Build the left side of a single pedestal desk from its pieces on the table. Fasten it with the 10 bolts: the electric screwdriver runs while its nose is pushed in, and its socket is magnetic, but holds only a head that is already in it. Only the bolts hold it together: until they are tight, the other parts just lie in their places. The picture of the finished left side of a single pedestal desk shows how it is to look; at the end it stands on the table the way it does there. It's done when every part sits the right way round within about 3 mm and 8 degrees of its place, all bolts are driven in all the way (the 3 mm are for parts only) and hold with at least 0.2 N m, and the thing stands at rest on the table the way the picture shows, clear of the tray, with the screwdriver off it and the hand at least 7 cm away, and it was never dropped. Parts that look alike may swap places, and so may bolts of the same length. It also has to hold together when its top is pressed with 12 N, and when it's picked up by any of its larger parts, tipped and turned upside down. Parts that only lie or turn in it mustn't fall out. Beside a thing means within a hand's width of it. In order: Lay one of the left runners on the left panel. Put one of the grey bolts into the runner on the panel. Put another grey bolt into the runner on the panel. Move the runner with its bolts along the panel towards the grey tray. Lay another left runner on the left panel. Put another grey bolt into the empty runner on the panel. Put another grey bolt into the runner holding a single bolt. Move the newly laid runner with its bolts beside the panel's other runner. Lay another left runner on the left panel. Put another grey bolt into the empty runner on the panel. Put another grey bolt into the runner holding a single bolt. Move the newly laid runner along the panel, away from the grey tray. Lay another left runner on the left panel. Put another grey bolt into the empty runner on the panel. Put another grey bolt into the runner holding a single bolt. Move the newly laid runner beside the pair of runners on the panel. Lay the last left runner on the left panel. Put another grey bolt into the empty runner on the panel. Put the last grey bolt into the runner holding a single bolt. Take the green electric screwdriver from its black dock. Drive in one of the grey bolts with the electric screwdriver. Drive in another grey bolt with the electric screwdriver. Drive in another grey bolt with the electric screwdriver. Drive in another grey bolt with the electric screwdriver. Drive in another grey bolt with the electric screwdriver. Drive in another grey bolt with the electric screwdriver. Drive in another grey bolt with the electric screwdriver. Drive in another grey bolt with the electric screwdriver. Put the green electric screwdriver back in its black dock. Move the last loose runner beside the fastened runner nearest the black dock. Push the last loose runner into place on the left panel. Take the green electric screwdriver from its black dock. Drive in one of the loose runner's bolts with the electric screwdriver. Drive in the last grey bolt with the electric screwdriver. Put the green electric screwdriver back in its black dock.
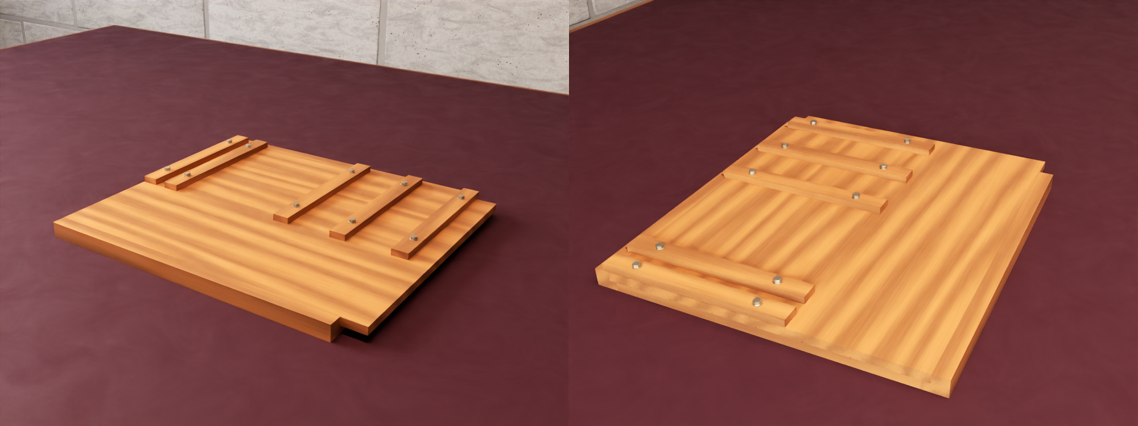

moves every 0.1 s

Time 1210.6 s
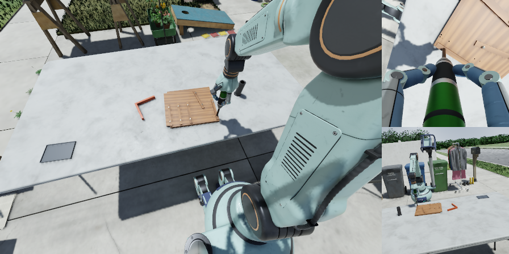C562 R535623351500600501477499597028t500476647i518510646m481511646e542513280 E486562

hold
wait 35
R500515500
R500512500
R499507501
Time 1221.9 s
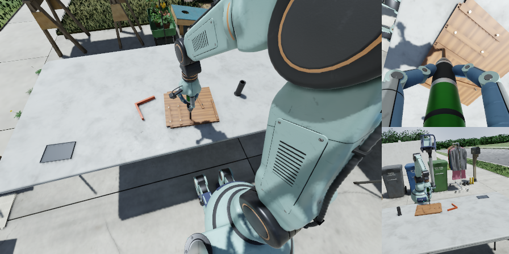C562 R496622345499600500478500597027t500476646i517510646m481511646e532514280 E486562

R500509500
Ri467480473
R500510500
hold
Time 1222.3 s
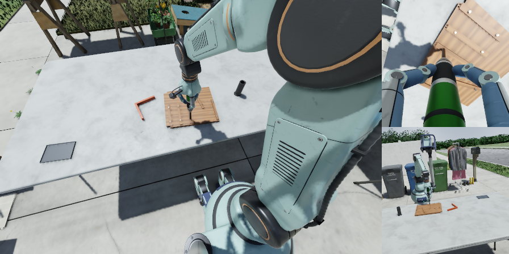C562 R495623345499600500478500597027t500476646i517510646m481511646e532514280 E486562

R500511500
R500512500
hold
R500513500
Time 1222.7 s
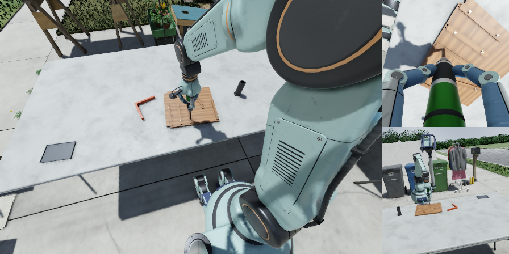C562 R495623345499600500478500597027t500476646i517510646m481511646e532515281 E486562

hold
R500514500
hold
R500515500
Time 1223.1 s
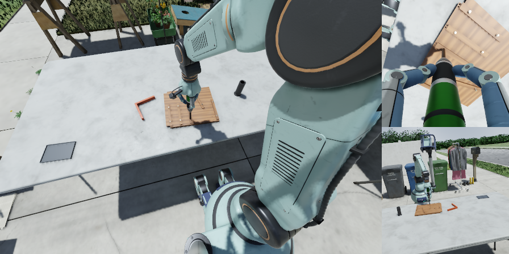C562 R495623345499600500478500597027t500476646i517510646m481511646e532515281 E486562

R500516500
hold
R501517500
hold
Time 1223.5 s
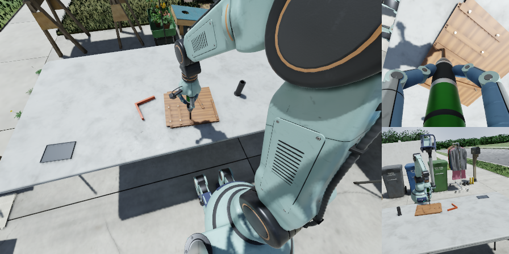C562 R495623345499600500478500597027t500476646i517510646m481511646e532515281 E486562

hold
hold
hold
hold
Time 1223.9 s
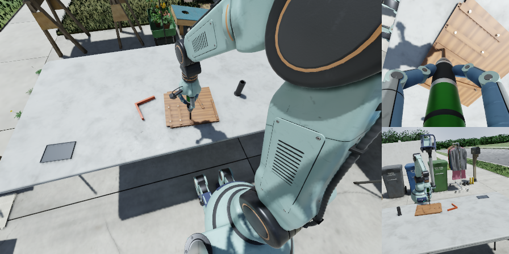C562 R495623345499600500477500597027t500476646i517510646m481511646e532515281 E486562

hold
hold
hold
hold
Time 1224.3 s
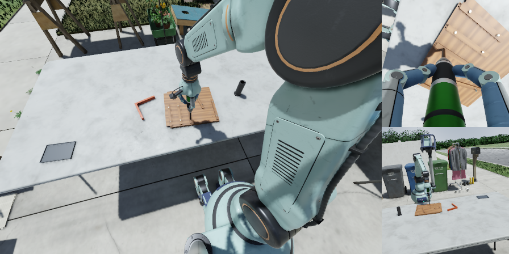C562 R496623345499600500477500597027t500476646i517510646m481511646e532515281 E486562

hold
hold
hold
hold
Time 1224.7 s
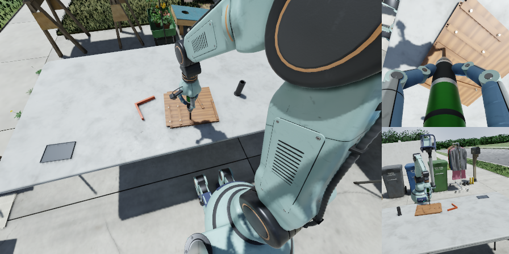C562 R496623345500600500477499597027t500476646i519509646m483512646e531515281 E486562

hold
hold
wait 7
R499513500
R499510500
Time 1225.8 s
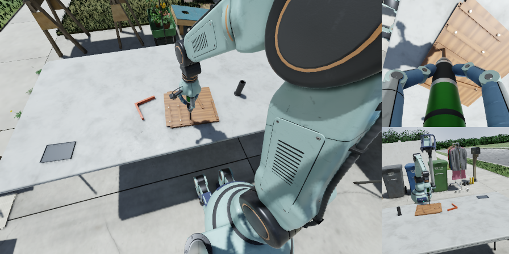C562 R496623345500600500478500597027t500476646i518509646m483512646e531515281 E486562

R499505500500500500500
R498500500500500499500
R494498500501500496500
R488499498502500492500
